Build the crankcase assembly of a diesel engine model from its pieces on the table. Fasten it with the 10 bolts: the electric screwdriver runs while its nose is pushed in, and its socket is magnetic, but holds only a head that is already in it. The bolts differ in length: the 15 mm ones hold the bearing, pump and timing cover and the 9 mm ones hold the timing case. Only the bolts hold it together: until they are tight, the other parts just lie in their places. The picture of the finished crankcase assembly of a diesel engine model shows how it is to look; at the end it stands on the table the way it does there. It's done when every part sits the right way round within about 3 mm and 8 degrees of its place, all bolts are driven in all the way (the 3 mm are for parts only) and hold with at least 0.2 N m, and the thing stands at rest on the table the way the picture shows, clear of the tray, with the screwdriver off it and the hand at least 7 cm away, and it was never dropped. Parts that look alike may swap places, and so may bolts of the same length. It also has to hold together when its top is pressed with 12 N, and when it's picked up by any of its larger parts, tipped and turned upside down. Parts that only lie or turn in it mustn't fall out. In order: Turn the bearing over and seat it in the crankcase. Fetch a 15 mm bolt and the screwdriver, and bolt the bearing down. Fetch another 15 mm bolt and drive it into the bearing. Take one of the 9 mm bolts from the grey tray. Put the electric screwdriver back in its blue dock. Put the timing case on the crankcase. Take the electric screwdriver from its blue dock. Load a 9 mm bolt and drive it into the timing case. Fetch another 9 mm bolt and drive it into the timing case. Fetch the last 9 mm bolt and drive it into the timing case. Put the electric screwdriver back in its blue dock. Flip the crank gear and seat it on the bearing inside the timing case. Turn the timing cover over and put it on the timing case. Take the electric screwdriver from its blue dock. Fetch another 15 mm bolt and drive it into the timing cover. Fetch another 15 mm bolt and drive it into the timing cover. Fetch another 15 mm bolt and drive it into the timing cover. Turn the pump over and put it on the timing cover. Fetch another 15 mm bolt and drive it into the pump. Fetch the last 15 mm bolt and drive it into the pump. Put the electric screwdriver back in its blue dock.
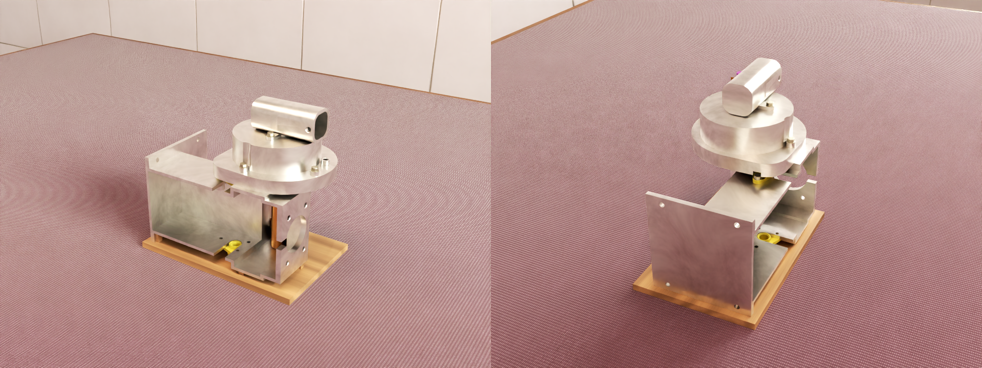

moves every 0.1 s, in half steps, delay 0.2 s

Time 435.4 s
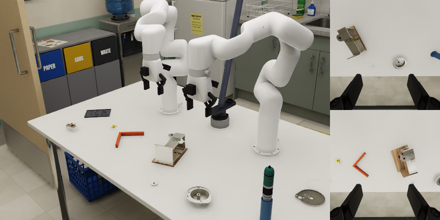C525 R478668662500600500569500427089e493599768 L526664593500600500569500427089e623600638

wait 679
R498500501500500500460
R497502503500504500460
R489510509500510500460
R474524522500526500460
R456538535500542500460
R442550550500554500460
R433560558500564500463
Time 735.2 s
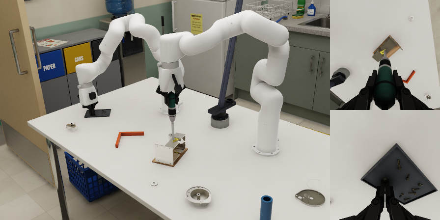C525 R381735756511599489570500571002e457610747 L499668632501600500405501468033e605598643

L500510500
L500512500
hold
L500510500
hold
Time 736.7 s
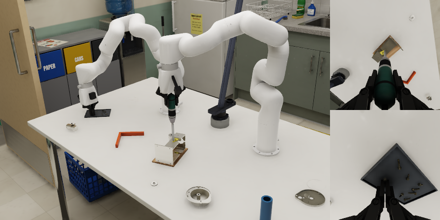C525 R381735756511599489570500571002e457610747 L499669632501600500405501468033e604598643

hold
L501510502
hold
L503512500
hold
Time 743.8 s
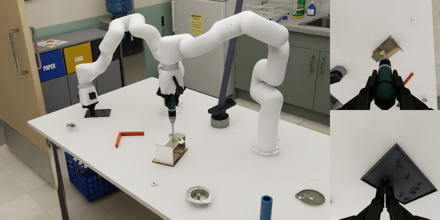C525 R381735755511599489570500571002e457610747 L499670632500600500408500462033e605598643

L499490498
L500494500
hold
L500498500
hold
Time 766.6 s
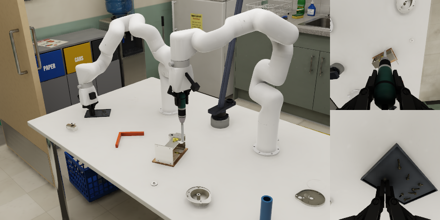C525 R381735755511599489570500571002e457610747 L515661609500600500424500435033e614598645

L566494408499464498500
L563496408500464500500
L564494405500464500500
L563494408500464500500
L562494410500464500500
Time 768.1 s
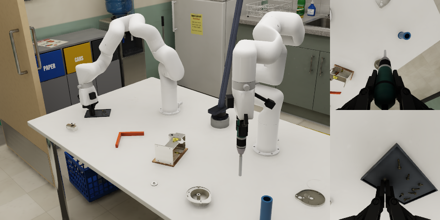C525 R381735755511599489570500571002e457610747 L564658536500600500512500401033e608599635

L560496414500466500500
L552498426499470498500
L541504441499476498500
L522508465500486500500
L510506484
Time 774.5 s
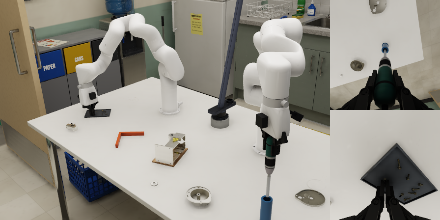C525 R381735755511599489570500571002e457610747 L578664516500600501539501408033e600602620

L500556500
L499562498
L500564500
L500556500
L501542502
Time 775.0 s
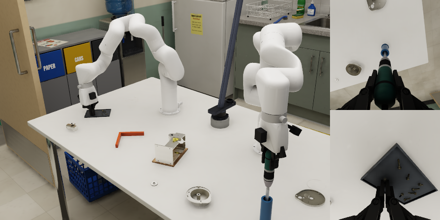C525 R381735755511599489570500571002e457610747 L577678516500600501539501408033e599603619

L501528502
L500518500
L500514500
L500514500
L500512500
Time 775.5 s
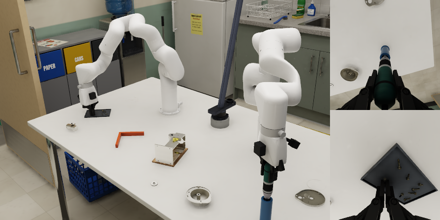C525 R381735755511599489570500571002e457610747 L578688516500600501538500408033e598603618

L500510500
L500506500
hold
hold
hold
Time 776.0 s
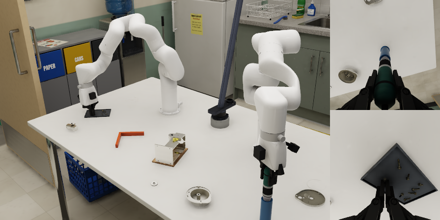C525 R381735755511599489570500571002e457610747 L578690516500600501539501408033e598603617

hold
hold
hold
hold
L499498498498500501500
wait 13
L499500498498500501527
hold
hold
hold
hold
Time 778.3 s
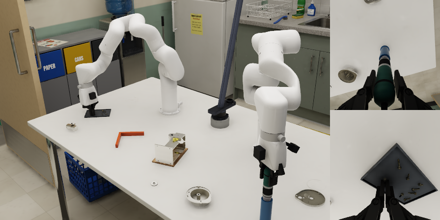C525 R381735755511599489570500571002e457610747 L577690516500600500538500408053e598603617

hold
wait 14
L500498500
L500496500
L500486500
L500472500
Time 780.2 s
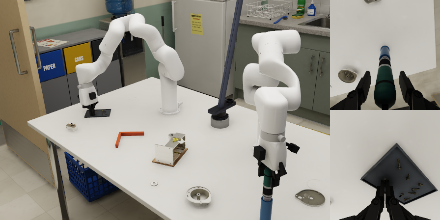C525 R381735755511599489570500571002e457610747 L578690516500600500539500408060e598603617

L500454500
L500442500
L503438503
L509446508502504499500
L526456517502514499460
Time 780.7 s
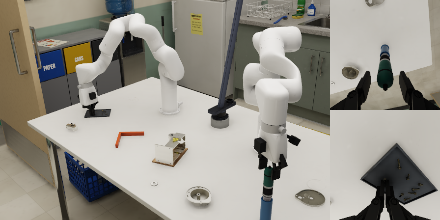C525 R381735755511599489570500571002e457610747 L578678516500600500539500408060e599602620

L547472533500524500500
L570486551500532500500
L579494558500538500500
L586498563500542500500
L589498563500542500500
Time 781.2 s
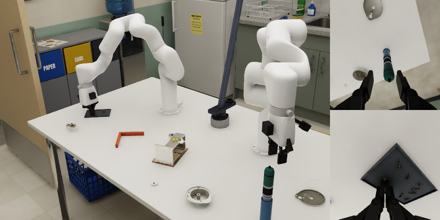C525 R381735755511599489570500571002e457610747 L591672526500600500516500401035e608599631

L583506563502542499500
L573520554502542499500e546504553
L563542549502544499500
L549564535500542500500
L535586528500542500500
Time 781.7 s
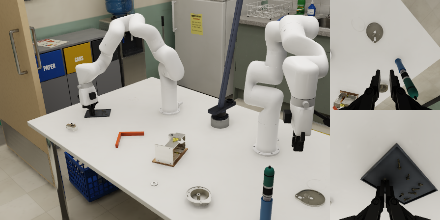C525 R381735755511599489570500571002e457610747 L612675540500600500478500402020e621599646

L532596522500542500500
L528598521500542500500
L527602522499542498500
L525600520497542500500
L528604521498542501500
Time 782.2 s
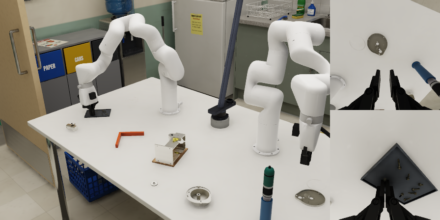C525 R381735755511599489570500571002e457610747 L620697546500600501446501416020e622599645

L524594516498536501500
L520584514497530500500
L513568509497520500500
L510548505499510498500
L506528500
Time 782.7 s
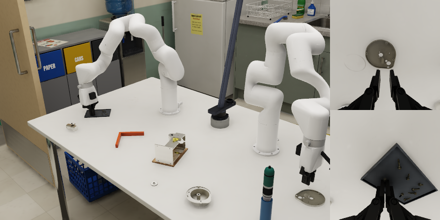C525 R381735755511599489570501571002e457610747 L626723551499600501420500439020e615599634

L501516502
hold
hold
hold
L499500498
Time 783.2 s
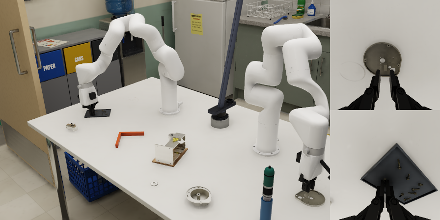C525 R381735755511599489570500571002e457610747 L626727551500600500420500441020e612599630

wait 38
L500502500
L500506500
L498516501
L498524501500502500500
L500528503
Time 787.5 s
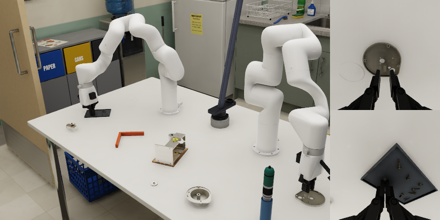C525 R381735755511599489570500571002e457610747 L627728551500600500420500440020e611600628

L502528499
L500526500
L500518500
L501510502
hold
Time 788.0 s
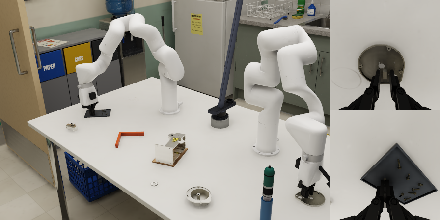C525 R381735755511599489570500571002e457610747 L626735551500600500419500441020e605601621

L500502500
hold
hold
hold
hold
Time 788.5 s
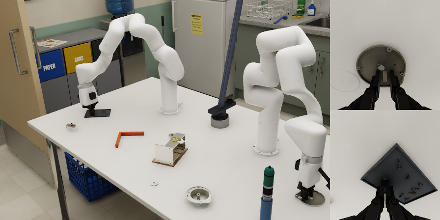C525 R381735755511599489570500571002e457610747 L626736551500600500419500441020e604602620

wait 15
L500500500500500500480
hold
hold
hold
hold
hold
hold
hold
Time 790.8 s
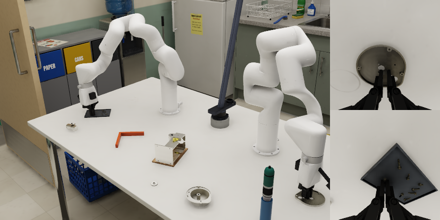C525 R381735755511599489570500571002e457610747 L626736551500600500419500441007e604601620

hold
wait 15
L500498500
L500494500
L497482503500502500500
L491472505500508500500
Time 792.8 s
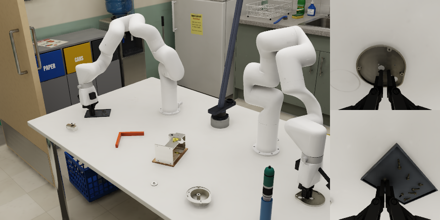C525 R381735755511599489570500571002e457610747 L626735551500600500419500441007e605601621

L476466515500524500500
L455468531500544500500
L434472543500562500500
L422478554500572500500e565504576
L418480558500578500500
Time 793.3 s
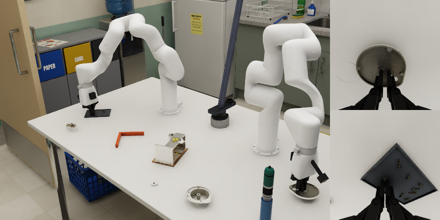C525 R381735755511599489570500571002e457610747 L618728557500600500406500467007e617599636

L415480560501582502500
L413480559501580502500
L412482560500580500500
L413484559500580500500
L413484559503582500500e549520508
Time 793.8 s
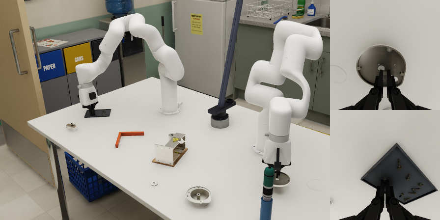C525 R381735755511599489570500571002e457610747 L596723573500600499407500537007e632603652

L413484559503582500500
L413484559501582502500
L412482560501582502500
L412482560501580502500
L410482562501580502500
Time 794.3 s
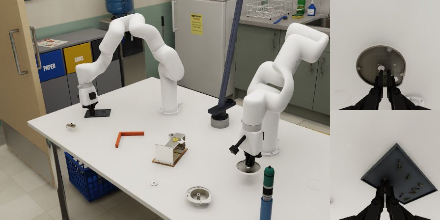C525 R381735755511599489570500571002e457610747 L571718590500600499464501593007e642607651

L410482562501580502500
L410482562503582500500
L411480559501582502500
L411482559501580502500e456484446
L409482560501582502500
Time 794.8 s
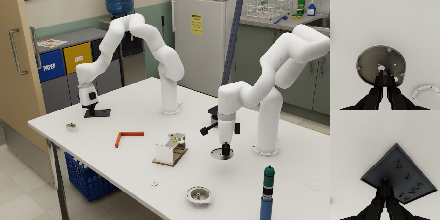C525 R381735755511599489570501571002e457610747 L548713606500600500537500593007e639605638

L413482559500580500500
L411480559501582502500
L411482559500582500500
L414484556501578502500
L412484560501580502500
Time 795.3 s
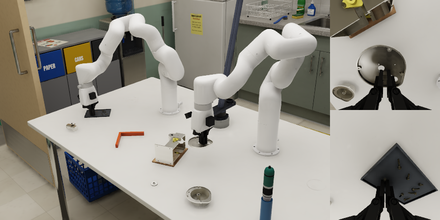C525 R381735755511599489570500571002e457610747 L525709622500600499590500544007e622600630

L412484557501580502500
L415484558500578500500
L415484555500576500500
L431494549500566500500
L448506537501550502500
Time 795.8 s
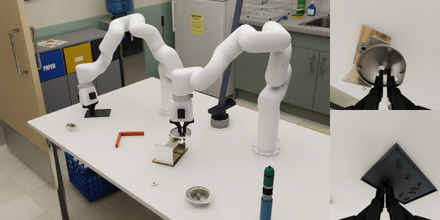C525 R382735755511599489570500571002e457610747 L505705636501600500598499481007e601599638

L469516522501530502500
L485520507501514502500
L497518500
hold
hold
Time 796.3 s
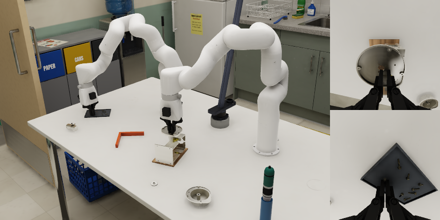C525 R382735755511599489570500571002e457610747 L498708641500600500590500456007e593600644

hold
hold
hold
L500500500
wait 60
L500502500
L500504500
L502510499
L502516499
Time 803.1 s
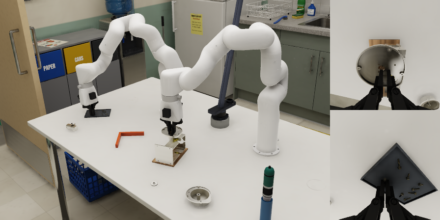C525 R382735755511599489570500571002e457610747 L498709641500600500590500457007e592600644

L502516499
L498510501
L497504500
L500506500
hold
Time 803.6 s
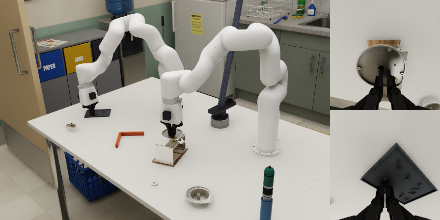C525 R382735755511599489570500571002e457610747 L498712641500600500590500457007e591601645

L503504500
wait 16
L500502500
hold
hold
hold
hold
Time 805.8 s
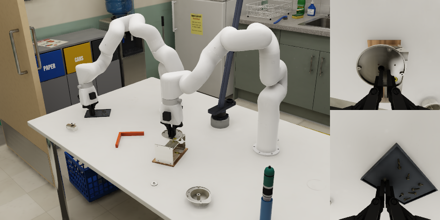C525 R382735755511599489570500571002e457610747 L498713641500600500590500457007e591601645

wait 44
L500502500500500500514
L500502500500500500509
hold
hold
hold
hold
hold
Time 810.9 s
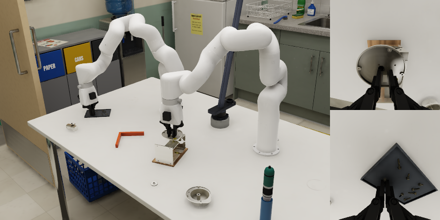C525 R382735755511599489570500571002e457610747 L498713641500600500590500457016e591601645

hold
hold
hold
hold
hold
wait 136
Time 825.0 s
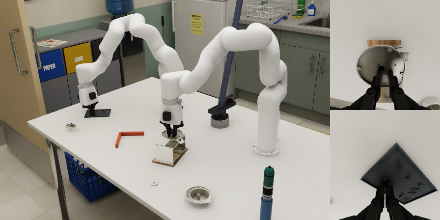C525 R382735755511599489570500571002e457610747 L498713641500600500590500457016e591601645

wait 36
R500500500 L500500500
R502492499499498498500 L500492497
R506480492497492500500 L503478495498496501500
R514468483492482499500 L507464486498486501540
R535466461485462497500 L518458469500466500540
R556472446478444496500 L529462448502446499540
R569476427469430498500 L544464428500424500536
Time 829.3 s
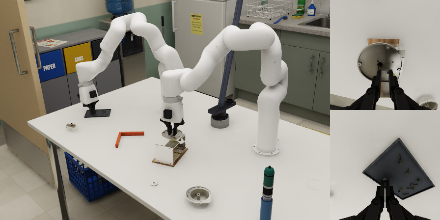C525 R384731753512598486563503578002e462607749 L499708639500600500593500463020e596599641

R575480425465426499500 L553472420499414498500
R580480418460422500500 L558472411500406500500e565500459
R578478419457422503500 L557472413502404499500
R578478419454426505500 L557472413502404499500
R581480419453428509500 L556474415499404498500
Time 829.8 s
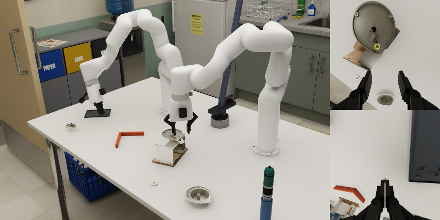C525 R402725734527592471504529596002e470603753 L511699619499600500594501534056e612599632

R577480421449432512500 L556476415499406498500
R577478421448432513500 L556474415500406500500
R578478419445434516500 L556472412500406500500
R578480416442436518500 L558472411502404499500e526504509
R578482419440440520500 L556474412500404497500
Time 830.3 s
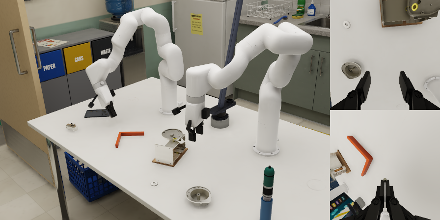C525 R423719712542579456446561558002e477601755 L526693597499600500534500594060e624600632

R577480421439444524500 L558474411499404498500
R578480422436446526500 L556474415499406498500
R578478422436450526500 L555474413500406500500
R577478421433452529500 L556474412500404500500
R575478422432456532500 L557474413500406500500e481496503
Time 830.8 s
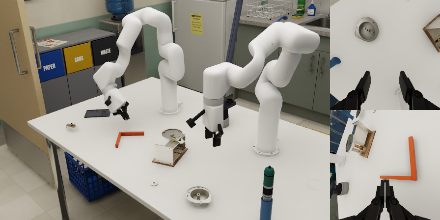C525 R443714691554562443419558487002e480600753 L541686574499600500451500587060e625600635

R575482422432460532500 L557472413502406499500
R571484426438466530500 L557474413502406499500
R567492434449474523500 L558472411499404498500
R551498448465484517500 L556474412499406498500
R534506466481492509500 L552476416500408500500
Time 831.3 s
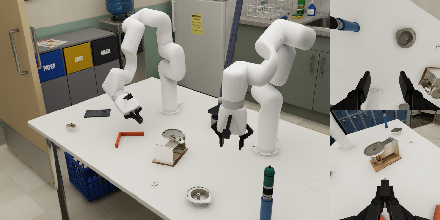C525 R464709670563541434425508434002e479601749 L558678548499600500400499509060e618599635

R522508476 L557476413502406499500
R511506488 L557474413500406500500
R505504493 L552476416500408500500
R499502498 L551482421500416500500
L539490438500434500500
